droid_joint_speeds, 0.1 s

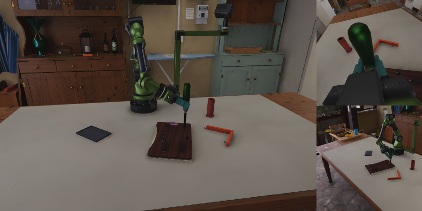R joints 20 21 20 128 49 70 -161, 323 179 143, 2 87 -50, 100 -2 0, 33. Camera 1257 -93 507, -92 14 -36, 15 99 0

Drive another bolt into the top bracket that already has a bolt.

[0.00, 0.00, 0.00, 0.00, 0.00, 0.00, 0.00, 1.00]
